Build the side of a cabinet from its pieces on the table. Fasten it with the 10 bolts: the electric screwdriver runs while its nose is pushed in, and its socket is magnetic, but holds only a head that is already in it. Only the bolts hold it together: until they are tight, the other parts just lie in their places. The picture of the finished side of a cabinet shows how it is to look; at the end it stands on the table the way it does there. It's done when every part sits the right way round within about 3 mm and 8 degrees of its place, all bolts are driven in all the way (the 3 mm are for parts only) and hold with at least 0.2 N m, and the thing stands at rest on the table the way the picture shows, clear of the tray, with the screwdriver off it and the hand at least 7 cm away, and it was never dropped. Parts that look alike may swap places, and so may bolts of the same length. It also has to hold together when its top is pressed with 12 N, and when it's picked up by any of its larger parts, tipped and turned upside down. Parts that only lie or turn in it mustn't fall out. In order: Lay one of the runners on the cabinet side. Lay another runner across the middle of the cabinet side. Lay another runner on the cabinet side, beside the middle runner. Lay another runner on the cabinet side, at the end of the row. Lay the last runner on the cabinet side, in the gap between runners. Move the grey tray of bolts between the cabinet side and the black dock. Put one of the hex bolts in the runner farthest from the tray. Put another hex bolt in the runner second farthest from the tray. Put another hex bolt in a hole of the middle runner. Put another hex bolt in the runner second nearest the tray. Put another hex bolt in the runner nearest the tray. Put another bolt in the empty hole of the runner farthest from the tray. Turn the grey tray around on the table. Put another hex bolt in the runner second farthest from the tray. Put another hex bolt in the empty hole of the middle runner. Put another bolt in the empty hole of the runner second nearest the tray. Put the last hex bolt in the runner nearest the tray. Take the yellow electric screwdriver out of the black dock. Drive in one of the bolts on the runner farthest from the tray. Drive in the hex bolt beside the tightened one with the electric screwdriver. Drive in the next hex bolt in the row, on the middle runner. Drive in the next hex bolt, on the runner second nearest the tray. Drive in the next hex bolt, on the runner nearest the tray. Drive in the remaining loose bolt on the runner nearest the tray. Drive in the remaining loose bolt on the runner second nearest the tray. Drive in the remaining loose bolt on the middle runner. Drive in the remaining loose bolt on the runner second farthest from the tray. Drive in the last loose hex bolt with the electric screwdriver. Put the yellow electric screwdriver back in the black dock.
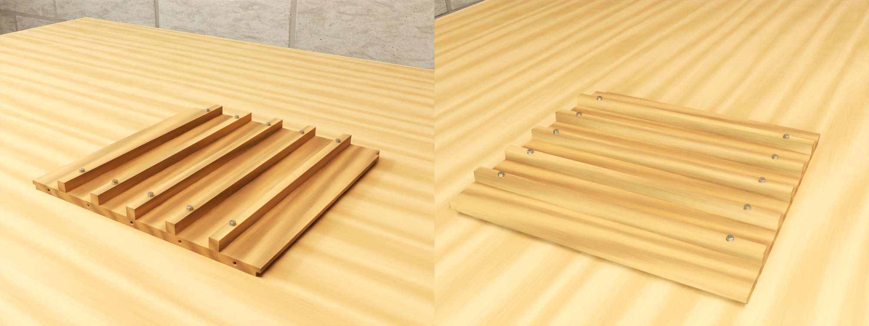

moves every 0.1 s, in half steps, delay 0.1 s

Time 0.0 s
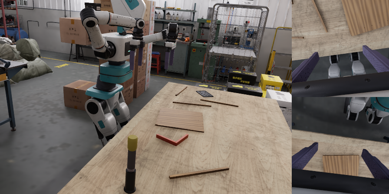C520 R491587628500600500533500594128e426515591 L548592673500600500467500406128e548543746

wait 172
R501500496500502500500
R500498490500508498500
R503496480501516496500
R503494468501524494500
R504494458502534492500
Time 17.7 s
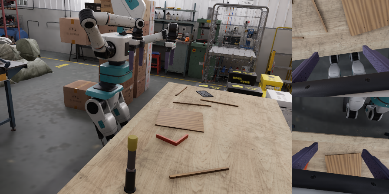C520 R492587625502600501541499591128e425516590 L548592673500600500467500406128e548543746

R501496451504540493500
R498498444504546491500e460530487
R497500440506552491500
R496504437510554492500
R494514435512558493500
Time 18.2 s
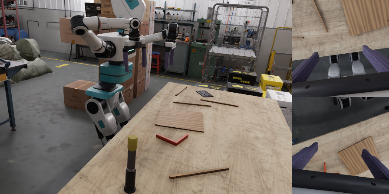C520 R492586610511599504575489565128e414525586 L548592673500600500467500406128e548543746

R494522437513560495500
R493530441515562497500
R496538448518560500500e482570479
R502546457520558503500e493576478
R508552465519556506500e505576477
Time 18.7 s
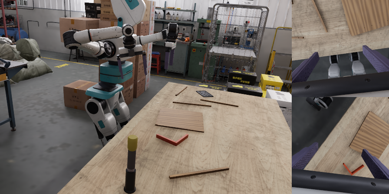C520 R491594594518598512597480511128e406544579 L548592673500600500467500406128e548543746

R514556476517554508500e518574477
R520560486516548512500e530572478
R526560496513544513500
R532558503511540515500e550562481
R537550509507536514500e557548484
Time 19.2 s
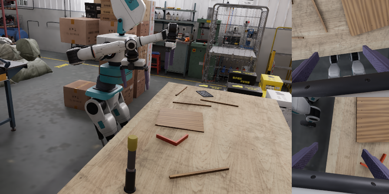C520 R495608590516597519594490467128e412564573 L548592673500600500467500406128e547544745

R538546513503532515500e560534487 Le500502500
R538542515496530516500e564528490
R542532514492530517500e574520490
R540524513491524514500e567506495
R532522512489522512500e556504498
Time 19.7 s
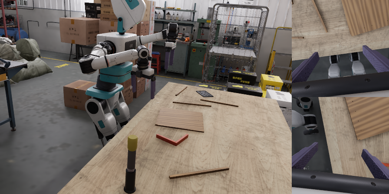C520 R506621594506599514579504438128e429574570 L548592673500600500467500406128e548543746

R529516509488518507500e549498499
R525512506488514506500
R522506501488514506500e536494502
R518504500489512504500
R512504501491506502500
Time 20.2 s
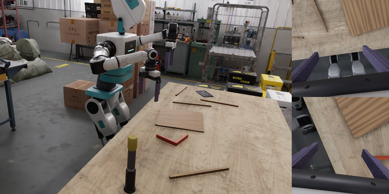C520 R514624595501600503567502426128e443574570 L548592673500600500467500406128e548543746

R506504501496504501500e512496501
hold
R500498500
hold
hold
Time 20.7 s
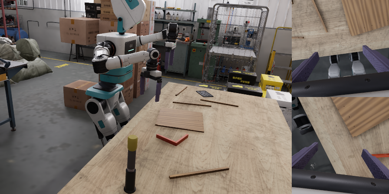C520 R515625595500600500565500424128e446573570 L548592673500600500467500406128e548543746

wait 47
L500500500500500500460
L506508508500500500460
L517518516500498500460
L529532527500496500500
L538544540500494500460
L545554547500492500460
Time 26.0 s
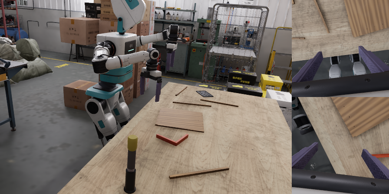C520 R515625595500600500565500424128e446573570 L552596676501600500469500405095e549546749

L550560551500492500460
L552562551500494500479
L550562549500494500500
L548562550500492500500
L548562552500492500500
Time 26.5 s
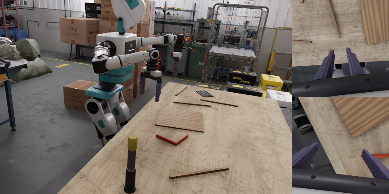C520 R515625595500600500565500424128e446573570 L565612690500600500475500403035e552556763

L547562554500492500500e498524545
L545560554500492498500
L546558552500492498500
L548560550500492500500
L549562552500492500500
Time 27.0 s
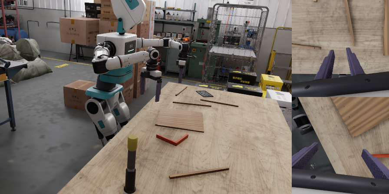C520 R515625595500600500565500424128e446573570 L578629704500600500482500402035e552564775

L548564550500494500500
L546560548500494498500
L543552545500494498500
L536540539500494498500
L526530529
